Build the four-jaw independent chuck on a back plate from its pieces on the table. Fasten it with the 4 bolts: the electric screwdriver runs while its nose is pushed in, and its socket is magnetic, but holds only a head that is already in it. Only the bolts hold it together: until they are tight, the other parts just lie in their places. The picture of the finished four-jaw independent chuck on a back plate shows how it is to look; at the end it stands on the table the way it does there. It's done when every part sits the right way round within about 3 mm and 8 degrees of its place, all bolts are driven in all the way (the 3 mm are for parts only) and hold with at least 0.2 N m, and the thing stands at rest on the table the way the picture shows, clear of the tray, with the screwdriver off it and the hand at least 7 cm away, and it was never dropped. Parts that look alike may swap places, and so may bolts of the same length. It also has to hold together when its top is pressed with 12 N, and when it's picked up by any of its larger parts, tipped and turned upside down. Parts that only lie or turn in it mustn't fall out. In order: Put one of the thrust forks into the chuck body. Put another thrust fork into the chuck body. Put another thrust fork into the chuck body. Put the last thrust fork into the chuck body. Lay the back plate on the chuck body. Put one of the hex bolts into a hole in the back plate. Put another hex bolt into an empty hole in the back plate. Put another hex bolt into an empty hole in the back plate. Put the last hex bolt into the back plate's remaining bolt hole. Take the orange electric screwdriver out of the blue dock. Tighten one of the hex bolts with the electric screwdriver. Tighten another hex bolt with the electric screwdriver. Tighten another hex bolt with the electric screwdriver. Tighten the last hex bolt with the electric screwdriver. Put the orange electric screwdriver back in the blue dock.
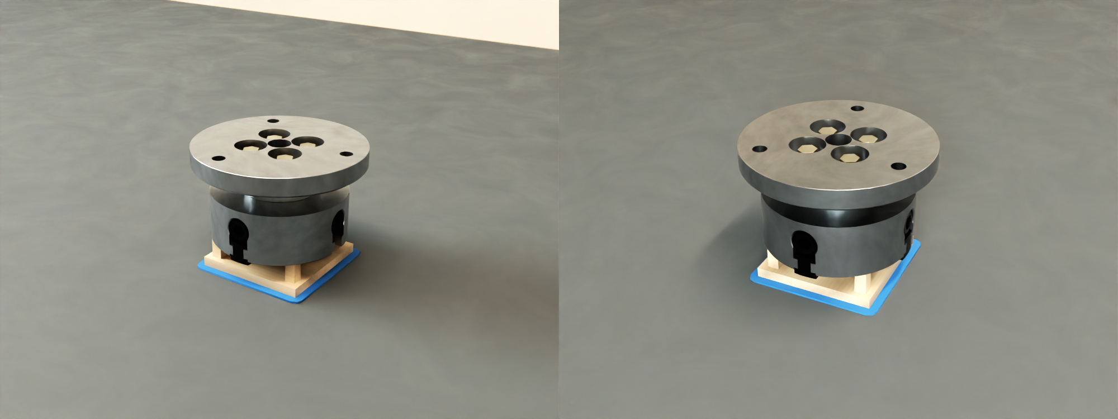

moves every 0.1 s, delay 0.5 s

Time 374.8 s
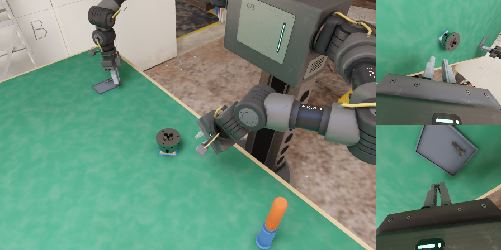C545 R420696520512598483502516599010e445600575 L509665405465582545449443564018e589596349

R539491453473471503500
R540490454471472505500
R539489455470474506500
R538489455468475508500e497515487
R537489454468477509500
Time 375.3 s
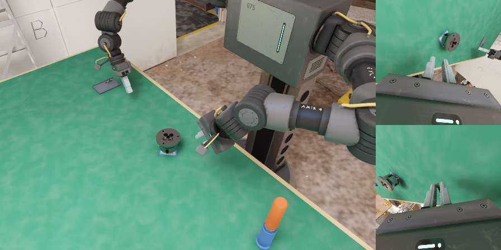C545 R439691496531587461451550572010e444601572 L509665405465582545449443564018e589596349

R537488453467479510500
R538489453467481511500
R538487453465483512500
R539489454464484513500e499526472
R535493459466487512500
